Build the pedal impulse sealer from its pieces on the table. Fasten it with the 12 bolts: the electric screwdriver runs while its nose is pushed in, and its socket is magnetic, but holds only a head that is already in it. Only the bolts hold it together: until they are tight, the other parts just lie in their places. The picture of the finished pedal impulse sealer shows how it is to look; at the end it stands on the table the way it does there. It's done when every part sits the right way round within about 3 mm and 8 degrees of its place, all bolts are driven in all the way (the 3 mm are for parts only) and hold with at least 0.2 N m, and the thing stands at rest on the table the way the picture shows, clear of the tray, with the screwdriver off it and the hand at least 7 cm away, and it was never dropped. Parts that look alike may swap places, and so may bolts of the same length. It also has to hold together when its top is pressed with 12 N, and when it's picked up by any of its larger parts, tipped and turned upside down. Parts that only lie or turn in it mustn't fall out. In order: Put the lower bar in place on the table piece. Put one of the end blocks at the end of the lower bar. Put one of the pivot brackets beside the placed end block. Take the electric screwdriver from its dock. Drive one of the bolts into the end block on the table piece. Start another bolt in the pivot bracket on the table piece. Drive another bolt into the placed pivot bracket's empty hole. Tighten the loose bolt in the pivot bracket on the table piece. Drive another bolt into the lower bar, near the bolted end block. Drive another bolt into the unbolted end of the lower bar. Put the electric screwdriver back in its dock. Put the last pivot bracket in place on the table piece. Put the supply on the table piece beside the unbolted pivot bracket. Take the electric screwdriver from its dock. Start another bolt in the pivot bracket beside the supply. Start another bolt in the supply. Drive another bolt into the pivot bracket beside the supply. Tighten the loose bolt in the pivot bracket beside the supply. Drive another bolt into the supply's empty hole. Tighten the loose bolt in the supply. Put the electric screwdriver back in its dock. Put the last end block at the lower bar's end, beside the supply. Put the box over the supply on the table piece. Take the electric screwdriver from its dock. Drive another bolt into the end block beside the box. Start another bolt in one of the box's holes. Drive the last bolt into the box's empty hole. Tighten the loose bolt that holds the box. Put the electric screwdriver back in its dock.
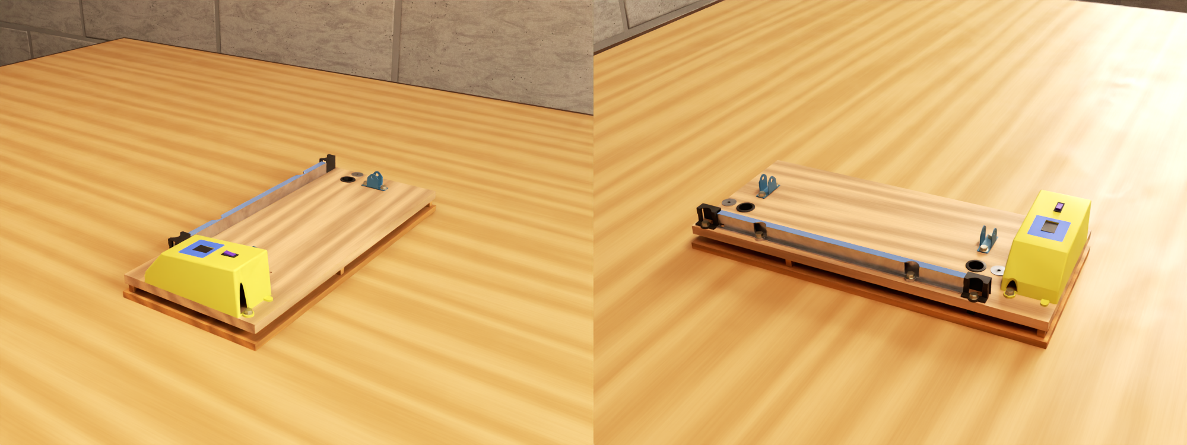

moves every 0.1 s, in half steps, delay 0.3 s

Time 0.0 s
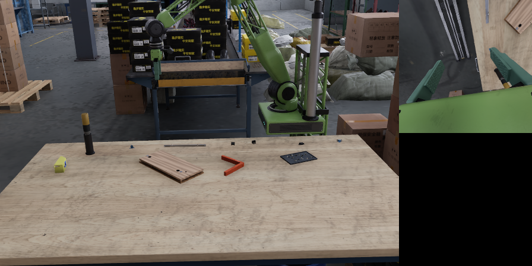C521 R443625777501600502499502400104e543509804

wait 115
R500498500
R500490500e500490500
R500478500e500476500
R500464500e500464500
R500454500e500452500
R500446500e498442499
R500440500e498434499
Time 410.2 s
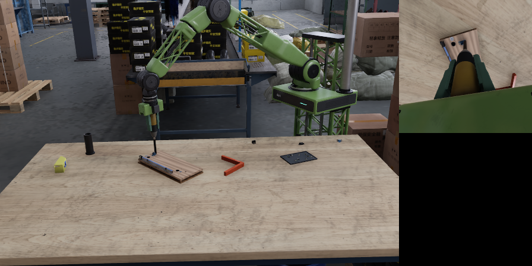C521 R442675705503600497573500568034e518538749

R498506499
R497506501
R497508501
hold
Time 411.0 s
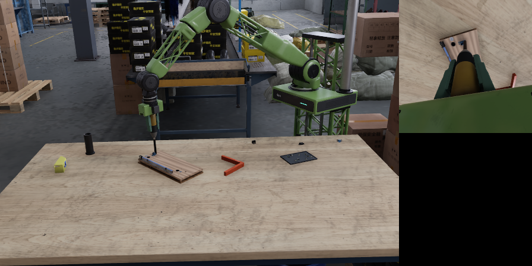C521 R442676705503600497573500568034e517539748

hold
R499508502
hold
R498506499
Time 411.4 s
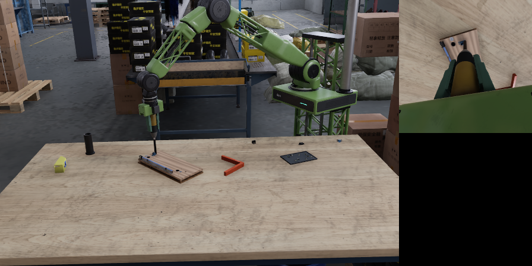C521 R442676705502600497573500568034e518539748

R498506499
R498508499
hold
hold
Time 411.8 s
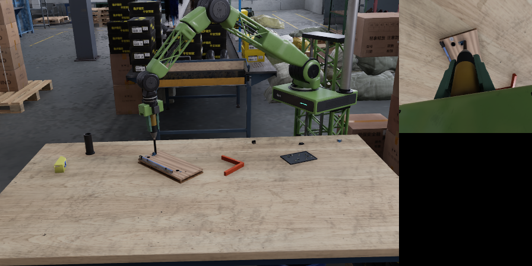C521 R442676705503600498573500568034e517539748

hold
R499508502
hold
hold
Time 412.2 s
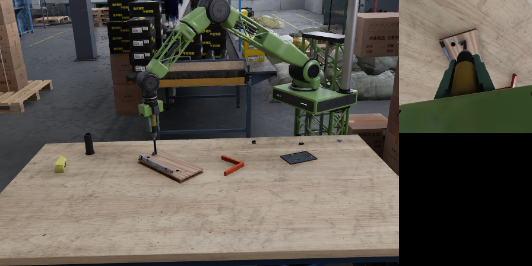C521 R442677705503600498573500568034e517539748

hold
R500508500
hold
hold
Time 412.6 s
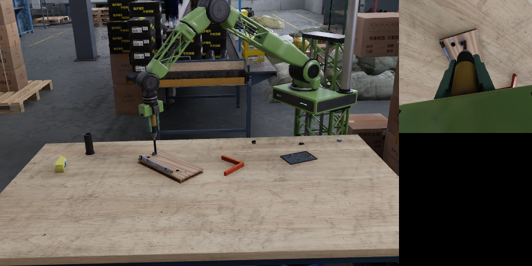C521 R442677705503600497573500568034e517539749

hold
R500508500
hold
R500508500
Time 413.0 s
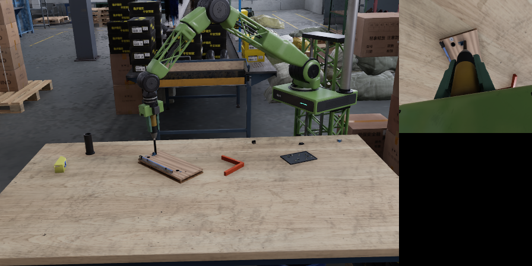C521 R442677705502600497573500568034e517539748

hold
hold
hold
hold
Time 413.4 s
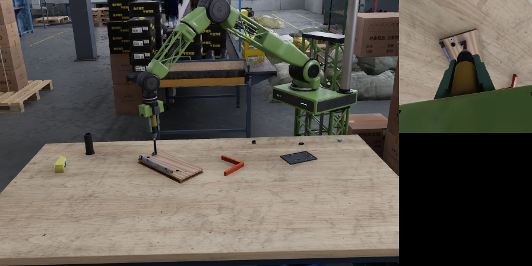C521 R442677705502600497573500568034e517539748

hold
hold
R498504499
R498502499
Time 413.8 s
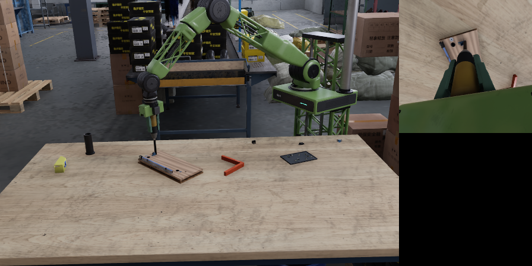C521 R442677705502600498573500568034e517539748

R498500499
R500498500
hold
R498500499
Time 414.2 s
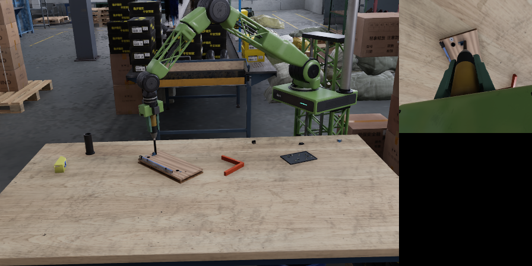C521 R442676705502600498573500568034e517539748

R498498499
hold
hold
hold
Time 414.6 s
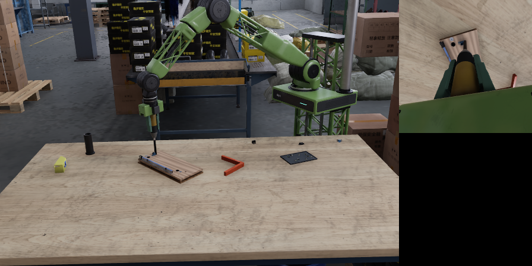C521 R442676705502600498573500568034e518539748

hold
hold
hold
hold
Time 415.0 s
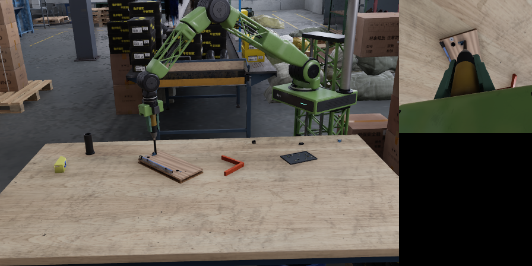C521 R442676705502600498573500568034e518539748

hold
hold
hold
hold
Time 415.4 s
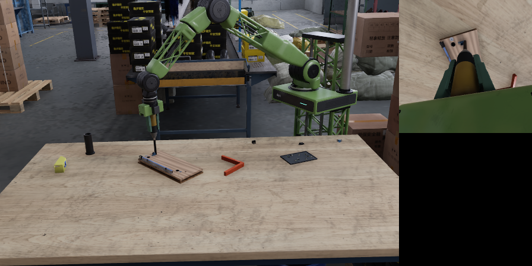C521 R442676705502600498573500568034e518539748

hold
hold
hold
hold
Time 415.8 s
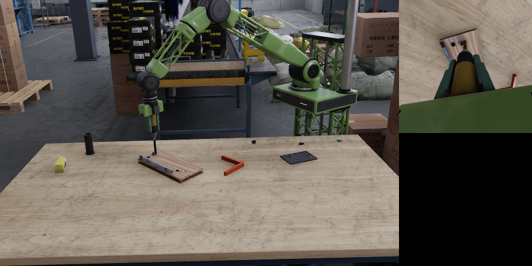C521 R442676705502600498573500568034e518539748

hold
hold
hold
hold
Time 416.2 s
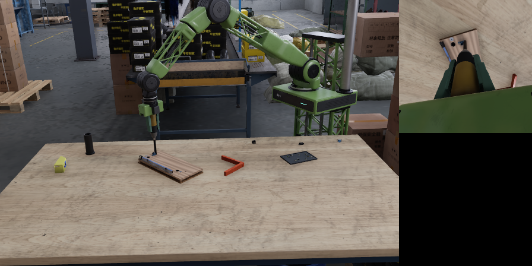C521 R442676705502600498573500568034e518539748

hold
hold
hold
hold
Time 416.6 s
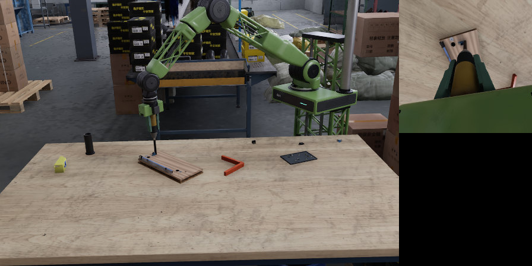C521 R442676705502600498573500568034e518539748

hold
hold
hold
hold
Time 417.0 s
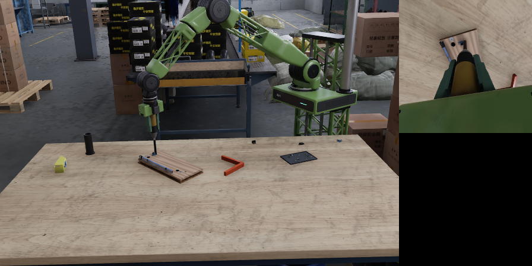C521 R442676705502600498573500568034e518539748

hold
hold
hold
hold
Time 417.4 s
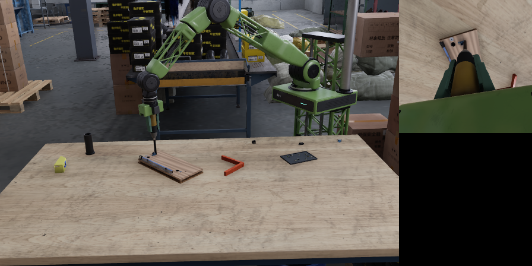C521 R442676705502600498573500568034e518539748

hold
hold
hold
hold
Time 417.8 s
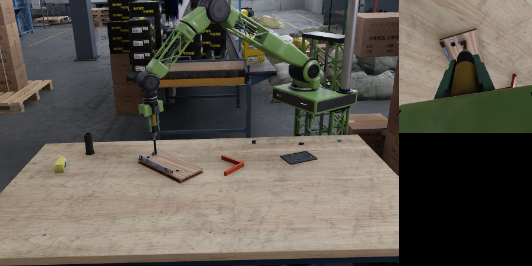C521 R442676705502600498573500568034e518539748

hold
hold
hold
hold
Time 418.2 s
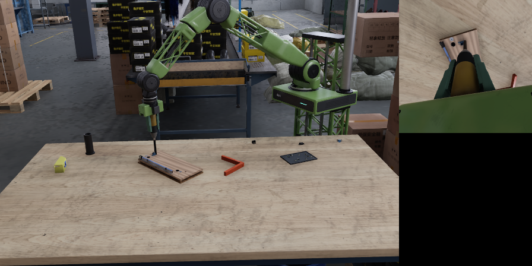C521 R442676705502600498573500568034e518539748

hold
hold
hold
hold
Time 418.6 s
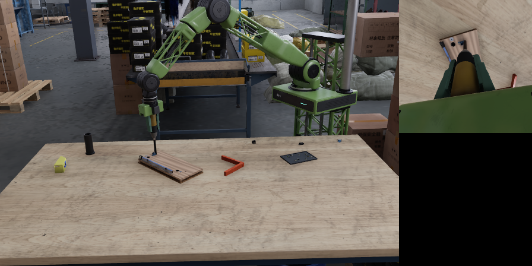C521 R442676705502600498573500568034e518539748

hold
hold
hold
hold
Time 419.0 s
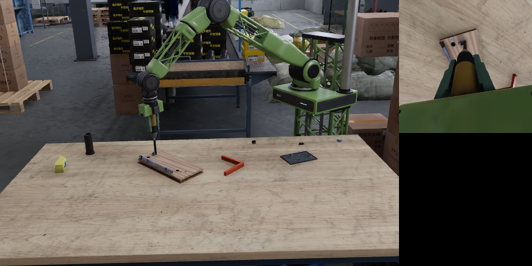C521 R442676705502600498573500568034e518539748

R499498502497500501500
R499498502494500501500
R498498506492500502500
R499498509492500502500
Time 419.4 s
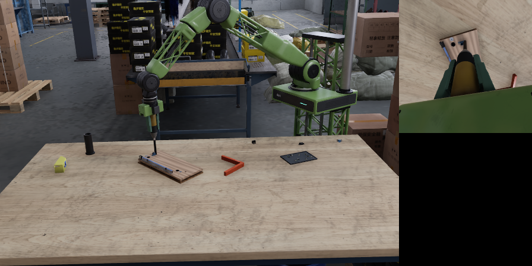C521 R442676705503600497573500568034e517539749

R498498513487500501500
R499498516484500502500
R502500518484502502500
R502500518487500501500
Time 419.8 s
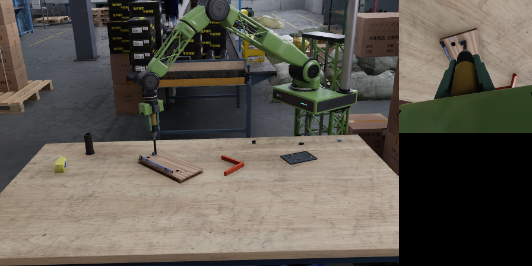C521 R442676706502599490573505568034e517537752

R500500517488500499500
R500500517488500499500
R502500516489500502500
R500500514492500502500
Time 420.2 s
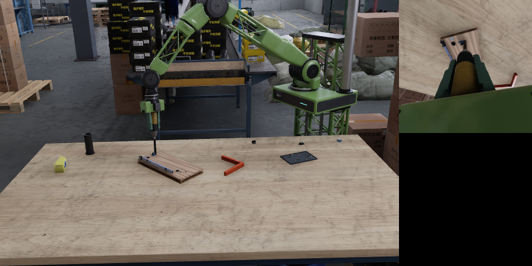C521 R442677710502597477573514567034e516534759

R500500514490500500500
R500502514490500500500
R500500514492500502500
R500500514492500502500
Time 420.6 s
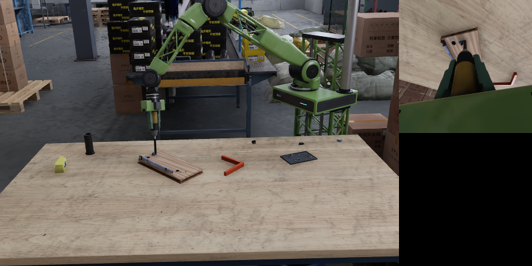C521 R442677713502595468573521565034e514533764

R500500514493500500500
R500498510494500501500
R502496508494500501500
R502492508
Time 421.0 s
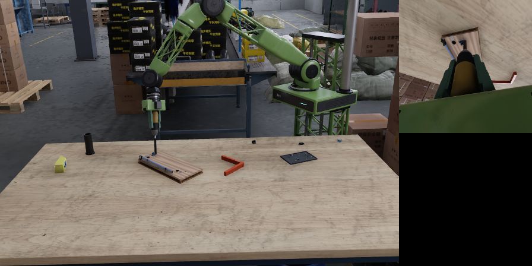C521 R442678715502592461573526563034e513533768

R501488506500502500500
R501484503503500499500
R499480494506500499500
R496476485507500500500
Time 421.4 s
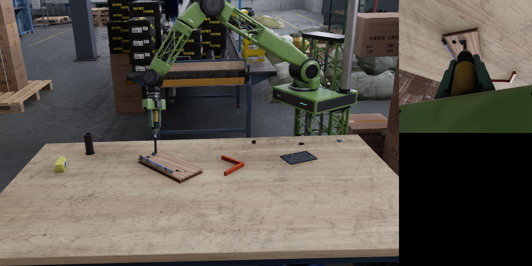C521 R442676717501591459573527562034e513532769

R494476467514500500500
R490478454524498500500
R489486444532498500500
R488490443534500499500
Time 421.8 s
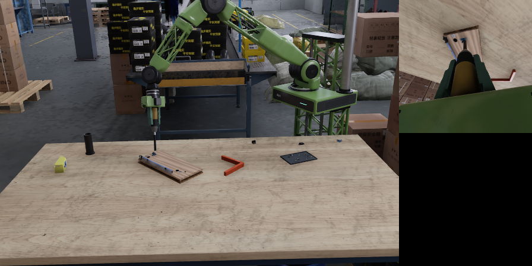C521 R441671712501595468573521565034e516531766

R488490451530500499500
R488492460524498500500
R491492470516498501500
R494496474510500500500
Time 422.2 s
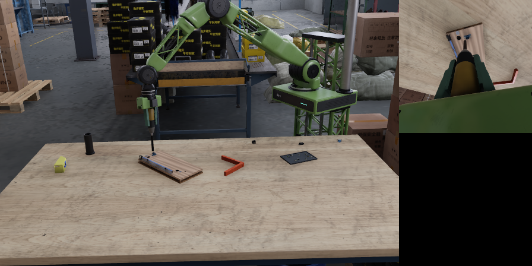C521 R438669701502600490573505569034e518536752

R496496485
R499498494502500501500
hold
R500498500
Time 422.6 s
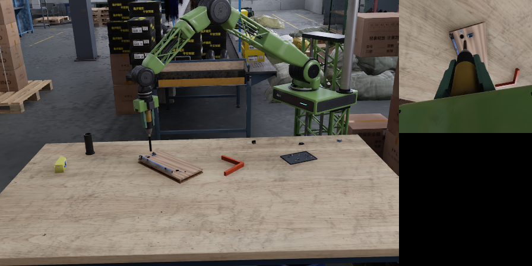C521 R437669697503600497572500569034e518540746

hold
hold
hold
hold
